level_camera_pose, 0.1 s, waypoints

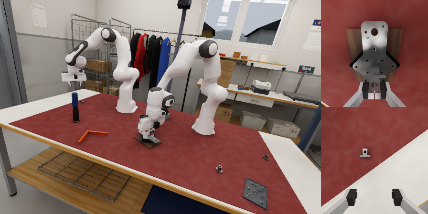R -748 424 1443, 21 95 -24, -81 3 -58, 61. L 6 502 883, 0 100 0, 69 0 72, 17. Camera 576, 5 35 94, 99 -13 0
R313606611521595476419503442061 L501625471500600500569500572017

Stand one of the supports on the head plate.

R319613610524595478420506441061 L501625471500600500569500572000
